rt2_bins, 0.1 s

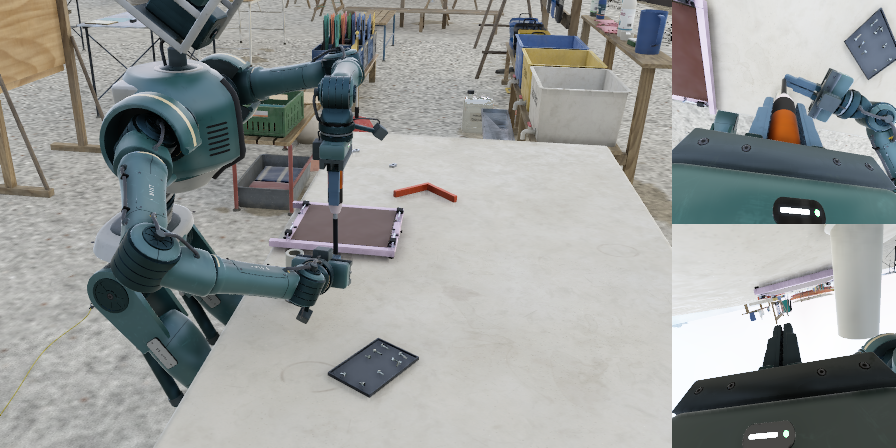R 386 -121 98, 9 97 -24, -100 9 0, 2. L 387 -109 238, 0 0 -100, 0 -100 0, 30. Base. Camera 602 -1349 738, -16 90 -41, 98 17 1

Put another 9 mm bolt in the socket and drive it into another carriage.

0 128 128 128 128 128 128 239 128 128 128 128 128 128 255 128 128 128
